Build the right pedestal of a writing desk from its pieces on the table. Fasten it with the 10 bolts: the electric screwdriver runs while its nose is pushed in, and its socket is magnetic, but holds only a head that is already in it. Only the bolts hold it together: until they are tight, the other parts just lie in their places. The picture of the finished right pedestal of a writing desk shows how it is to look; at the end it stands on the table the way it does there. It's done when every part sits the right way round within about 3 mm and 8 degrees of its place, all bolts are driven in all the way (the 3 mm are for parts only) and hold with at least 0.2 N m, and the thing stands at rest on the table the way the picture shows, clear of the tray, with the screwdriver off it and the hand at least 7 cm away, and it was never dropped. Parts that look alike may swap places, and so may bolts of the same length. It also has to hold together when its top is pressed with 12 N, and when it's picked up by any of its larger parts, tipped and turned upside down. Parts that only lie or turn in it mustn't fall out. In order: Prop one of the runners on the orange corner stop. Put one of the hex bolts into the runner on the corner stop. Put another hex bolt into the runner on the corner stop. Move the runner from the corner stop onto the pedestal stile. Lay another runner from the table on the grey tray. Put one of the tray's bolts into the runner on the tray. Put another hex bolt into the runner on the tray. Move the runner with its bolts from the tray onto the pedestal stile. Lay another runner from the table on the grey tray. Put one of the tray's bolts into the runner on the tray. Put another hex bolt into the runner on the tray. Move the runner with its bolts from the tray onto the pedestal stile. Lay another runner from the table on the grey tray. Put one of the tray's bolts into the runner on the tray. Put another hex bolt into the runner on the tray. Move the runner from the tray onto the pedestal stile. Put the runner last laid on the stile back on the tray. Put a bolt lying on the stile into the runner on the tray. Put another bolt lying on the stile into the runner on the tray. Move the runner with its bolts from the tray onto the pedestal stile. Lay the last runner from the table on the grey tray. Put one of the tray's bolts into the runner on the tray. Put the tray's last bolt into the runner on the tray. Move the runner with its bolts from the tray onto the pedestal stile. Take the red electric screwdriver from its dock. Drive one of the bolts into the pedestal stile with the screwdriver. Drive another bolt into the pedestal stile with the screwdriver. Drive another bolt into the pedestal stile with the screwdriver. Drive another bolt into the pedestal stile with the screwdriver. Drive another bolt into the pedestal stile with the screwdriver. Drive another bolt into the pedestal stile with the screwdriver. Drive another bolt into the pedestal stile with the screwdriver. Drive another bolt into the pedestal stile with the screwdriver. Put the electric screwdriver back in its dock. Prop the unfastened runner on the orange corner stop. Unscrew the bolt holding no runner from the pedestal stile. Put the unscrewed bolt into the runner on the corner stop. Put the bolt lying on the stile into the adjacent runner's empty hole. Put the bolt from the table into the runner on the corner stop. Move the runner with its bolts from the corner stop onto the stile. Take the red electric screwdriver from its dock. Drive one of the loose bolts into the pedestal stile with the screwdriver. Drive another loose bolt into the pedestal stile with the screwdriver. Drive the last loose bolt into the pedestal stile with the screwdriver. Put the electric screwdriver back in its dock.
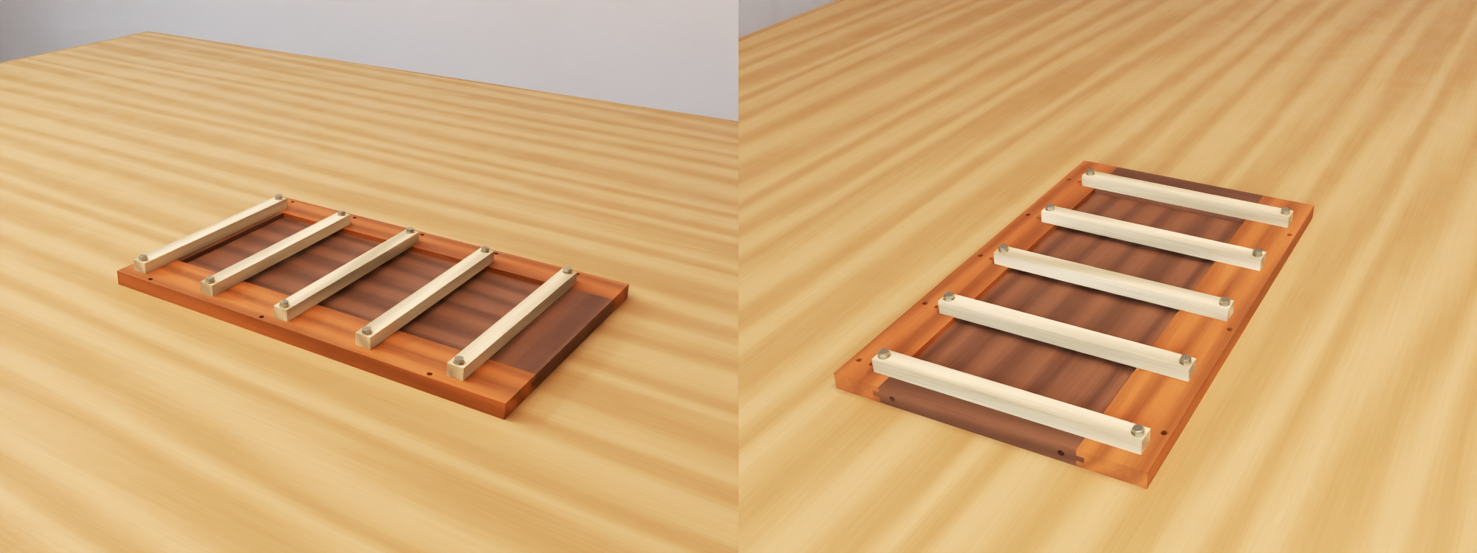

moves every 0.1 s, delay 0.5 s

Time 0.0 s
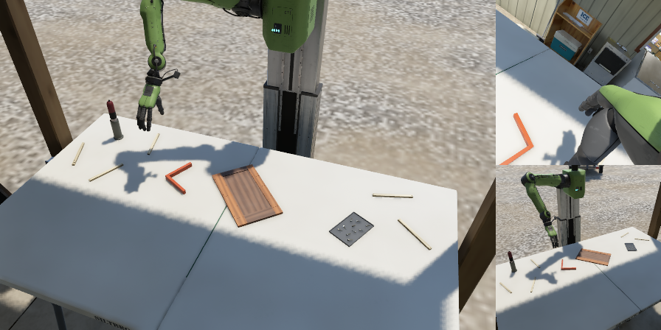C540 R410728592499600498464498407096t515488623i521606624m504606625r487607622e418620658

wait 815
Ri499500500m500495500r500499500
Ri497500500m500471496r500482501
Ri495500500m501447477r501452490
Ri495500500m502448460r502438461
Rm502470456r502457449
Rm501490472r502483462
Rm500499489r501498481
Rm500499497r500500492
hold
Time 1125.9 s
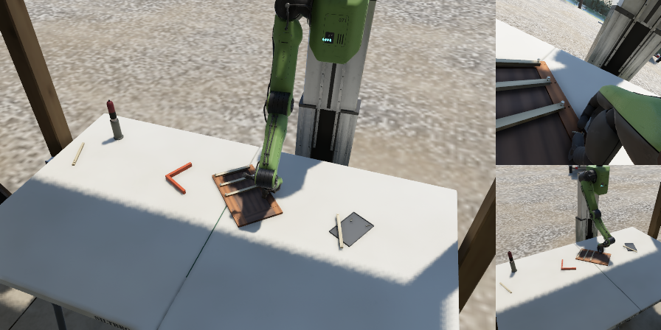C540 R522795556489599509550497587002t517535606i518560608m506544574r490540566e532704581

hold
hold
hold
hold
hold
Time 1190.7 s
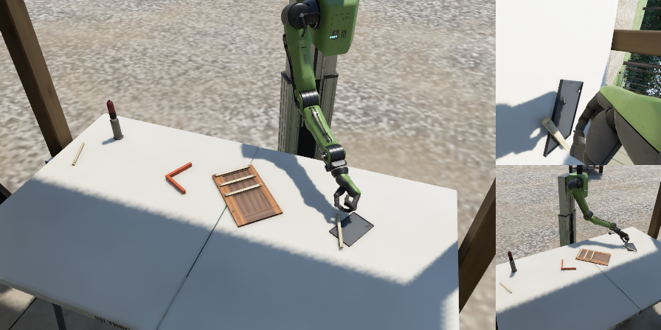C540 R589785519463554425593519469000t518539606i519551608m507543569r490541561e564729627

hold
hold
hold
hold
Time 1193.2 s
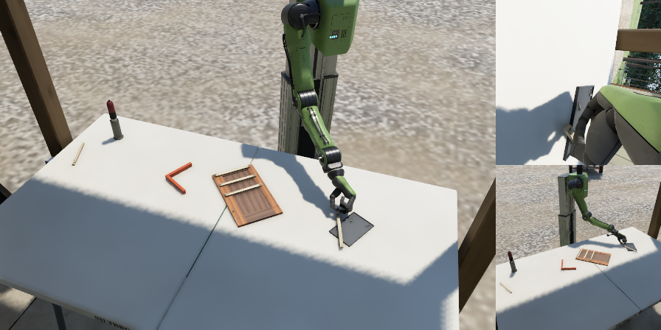C540 R588789521463557427593517466000t518539606i519551608m507543569r490541561e563730629

R501501499
hold
hold
R500500500
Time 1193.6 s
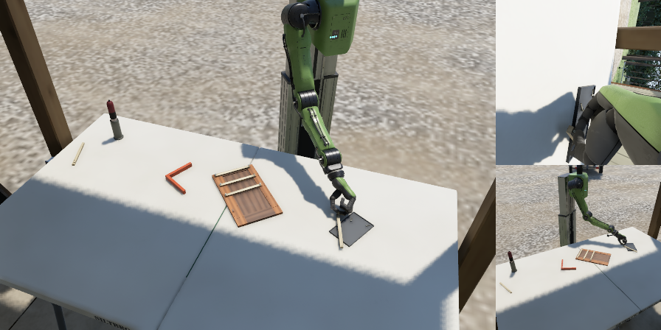C540 R588791521463558427592516466000t518539606i519551608m507543569r490541561e563729628

hold
R500500499
hold
hold
hold
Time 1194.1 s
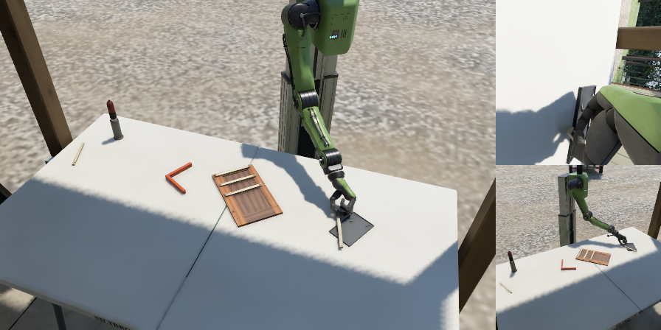C540 R588791521463558427592516466000t518539606i519551608m507543569r490541561e564729627

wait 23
R500500500499500500500
R500500501497500499500
R500501501496500499500
R500500501494500499500
R500500501493500499500
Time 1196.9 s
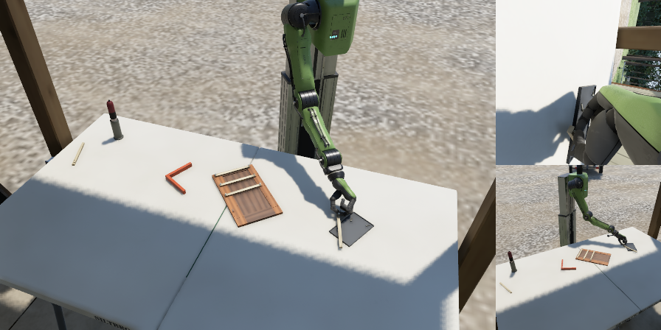C540 R588791521463558427592516466000t518539606i519551608m507543569r490541561e564729627

R500501501493499499500
R500501501493499499500
R500501501493500499500
R500500501493500499500
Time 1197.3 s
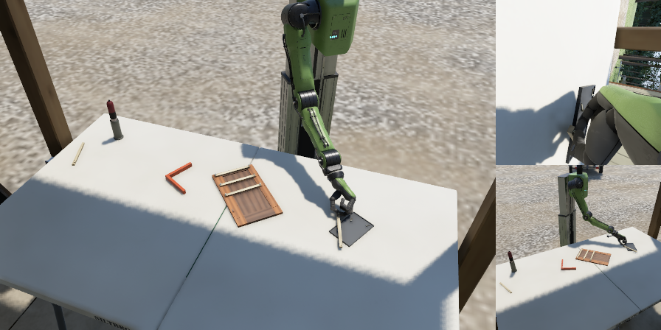C540 R588791521464554424593513465000t518539606i519551608m507543569r490541561e563730628

R500500501493500499500
R500500501493500499500
R500500501494500499500
R500500501495500500500
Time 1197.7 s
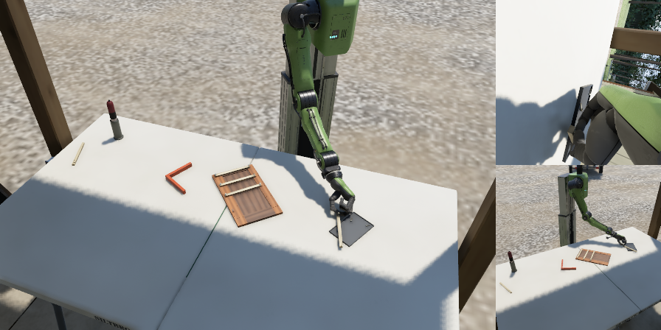C540 R588791521465547419593508464000t518539606i519551608m507543569r490541561e563730629

R500500500497500500500
R500500500
hold
hold
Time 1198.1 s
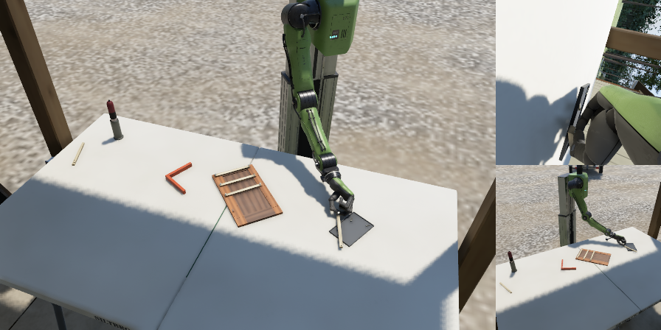C540 R588791521466538414593503464000t518539606i519551608m507543569r490541561e563731630

hold
hold
hold
hold
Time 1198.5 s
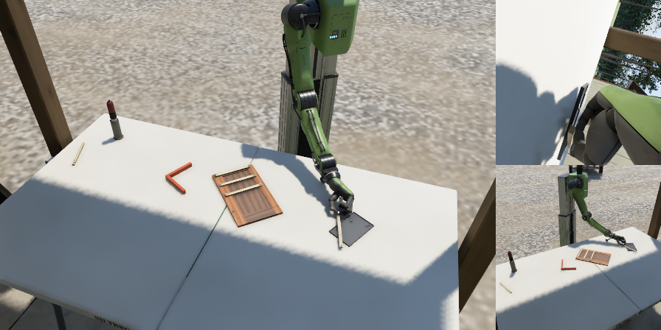C540 R588791521466536413593501464000t518539606i519551608m507543569r490541561e563730630

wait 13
Rt501502499
hold
hold
hold
hold
hold
Rt500501500i500499500
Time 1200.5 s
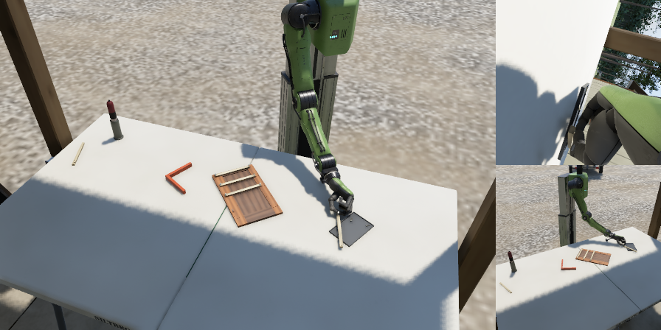C540 R588791521466536413593502464000t518539606i519551608m507543569r490541561e563730630

Rt500499500i500501500
Rt500498500i500502500
Rt500497500i500503500
Rt500498500
Rt500501500i500502500
Rt500501500
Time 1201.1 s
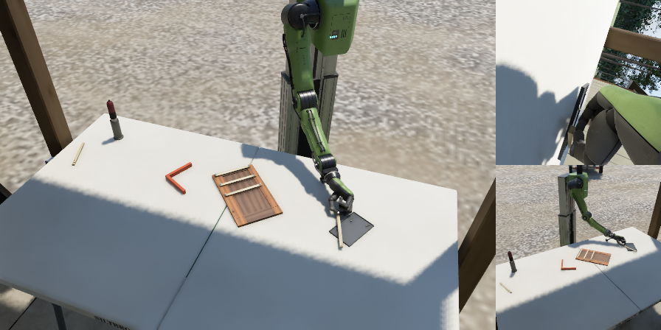C540 R588791521466536413593502464000t518539606i519551608m507543569r490541561e563730630

Ri499502500m500500501r500500501
hold
Ri500501500
Ri500501500
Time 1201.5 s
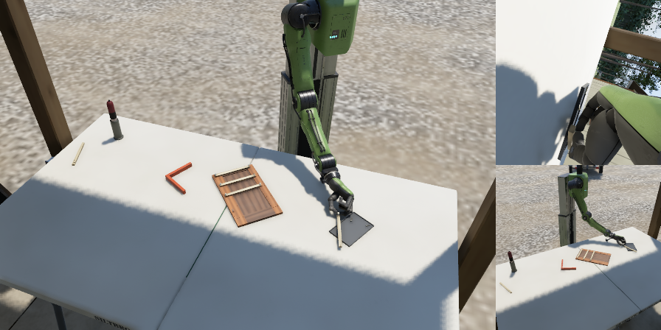C540 R588791521466536413593502464000t518537606i519554608m507543569r490541561e563730630

R500500501
hold
R500499502t500498500i500502500
Rm500500501r500499501
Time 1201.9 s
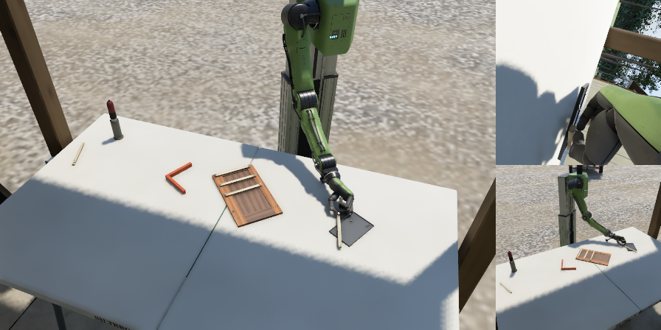C540 R588791521466536413593502464000t518538606i519556608m507543569r490541562e563730630

R500499501t500497500i500502500m500500502r500499502
R500499501t499497500i499503500m500500503r500499503
Ri499502500m500500503r500500503
R499497503
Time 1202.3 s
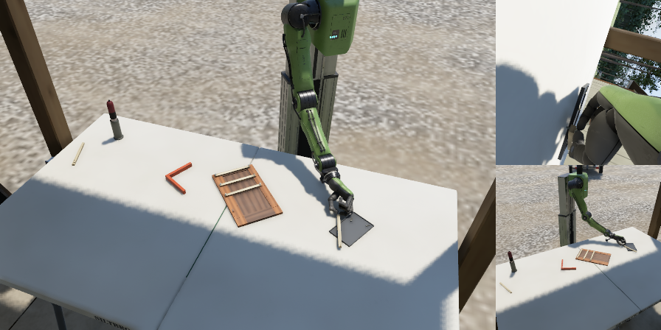C540 R588790522466536413593502464000t518537606i519557608m507543570r490541562e563731631

R499493505t500499500m499500502
R500487506
R500481507m500500501
R500485505
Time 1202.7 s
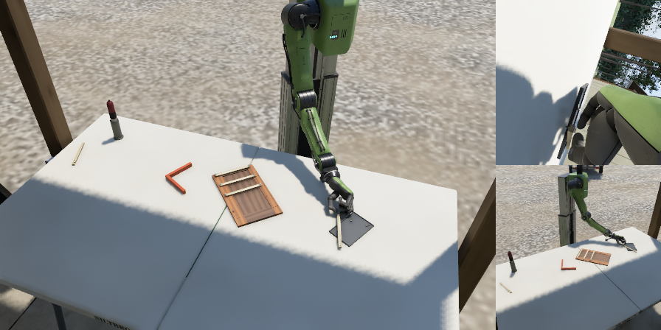C540 R588790522466536413593502464003t517534606i518560608m507543573r490540565e563731631

hold
hold
hold
hold
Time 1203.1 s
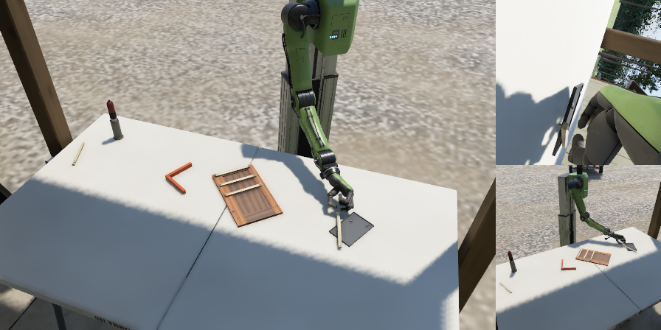C540 R588786524466536413593502464004t517533606i518561608m506543574r490541566e562733636

hold
hold
hold
hold
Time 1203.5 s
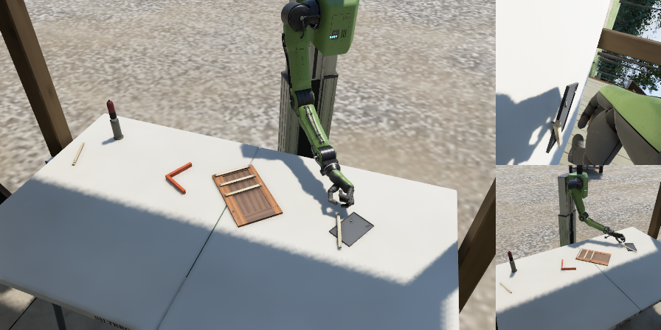C540 R588783525466536413593502464004t517533606i518561608m507543574r490541566e561734639

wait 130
R500498500499500500500
R498492501497500499500
R494486502495501497500
R482484502496504492500
R469485502499506487500
R459488503501507485500
R454490503503507485500
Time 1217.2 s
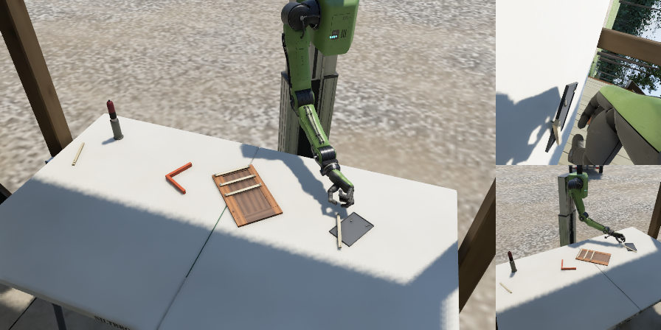C540 R588782525466535413593500464004t517533606i518561608m507543574r490541566e561734640

R452492503505507485500
R451494504506508485500t500501500i500499500
R452496503507508485500
R453498501508509486500
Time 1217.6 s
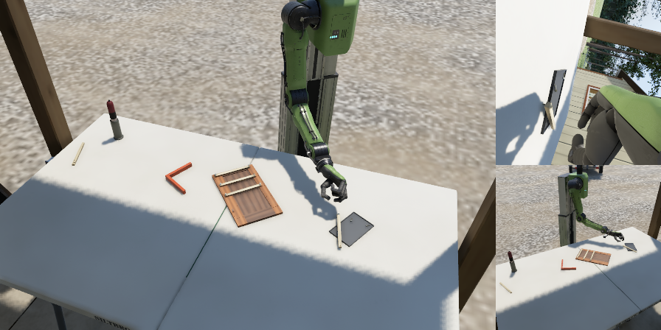C540 R576776526465538414589484457004t517533606i518561608m507543574r490541566e552736645

R454499500508510487500
R456500501509511488500
R458499501509511489500
R459499501508512489500t500499500
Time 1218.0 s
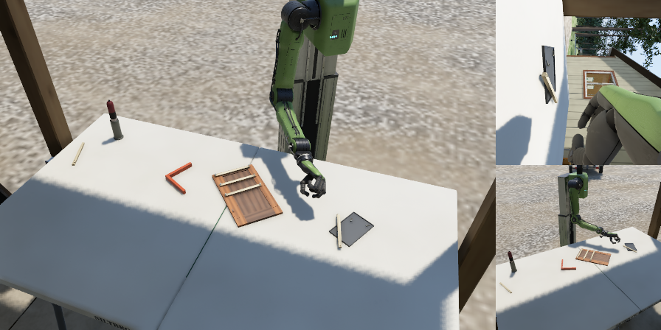C540 R557773528466551421579471447004t517533606i518560608m507543574r490541566e540736647

R461499502508513490500t500501500
R462499502507514490500t500501500
R464498501506514490500
R466499501506515491500t500499500
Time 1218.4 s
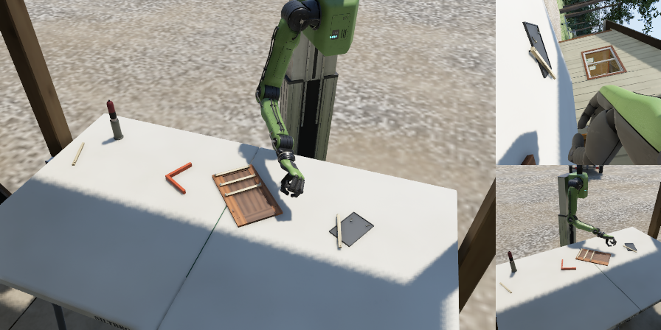C540 R536774530467569436562465430003t517534606i518560608m507543574r490541566e521731647

R467499501506515492500t501500500
R468499500505515492500t501500500
R469499501504516492500t500501500
R470499502503516492500
